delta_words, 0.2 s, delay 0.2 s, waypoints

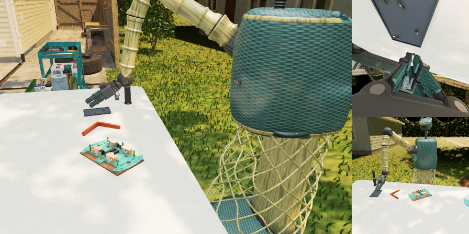R -453 522 1376, -82 56 -13, 19 6 -98, 6. Base. Camera 599, 1 40 92, 100 -3 0

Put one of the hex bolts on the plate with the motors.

R right 30 up 15 near 52 tipaway 11 ccw 8 tipright 9 close 6 B500500500
